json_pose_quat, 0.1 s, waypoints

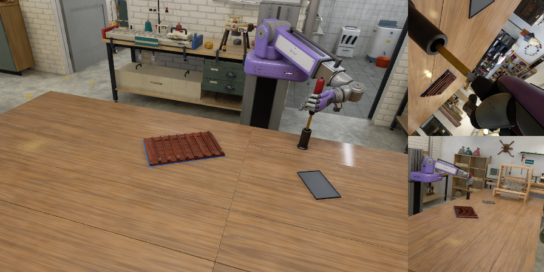R 483 159 204, -18 -98 -10, 97 -16 -18, 0, tips 36 64 103, 19 31 74, 5 29 74, -8 26 68, -20 28 65. Base. Camera 1623 38 663, -83 -20 -52, -27 96 5
{"arm": {"position": [0.483, 0.159, 0.204], "rotation": [0.380, 0.525, 0.523, -0.554], "gripper": 0.000, "thumb": [0.036, 0.064, 0.103], "index": [0.019, 0.031, 0.074], "middle": [0.005, 0.029, 0.074], "ring": [-0.008, 0.026, 0.068], "little": [-0.020, 0.028, 0.065]}, "base": [0.000, 0.000, 0.000]}

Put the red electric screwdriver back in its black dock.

{"arm": {"position": [0.483, 0.159, 0.189], "rotation": [0.377, 0.526, 0.527, -0.551], "thumb": [0.033, 0.067, 0.101], "index": [0.020, 0.030, 0.070], "ring": [-0.008, 0.025, 0.066], "little": [-0.018, 0.029, 0.051]}}
